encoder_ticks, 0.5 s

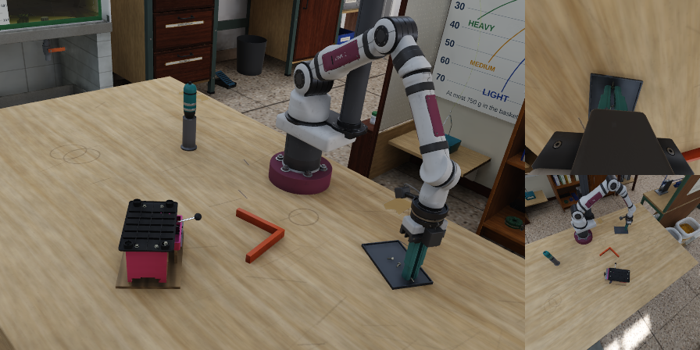R joints -75 50 93 -11 43 -2, 117 427 16, 0 0 -100, 91 -41 0, 6. Camera 973 785 699, -63 -60 -49, -72 68 9
1196,2611,3105,1918,2539,2023,6

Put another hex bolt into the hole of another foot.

1220,2541,3098,1804,2711,1927,0
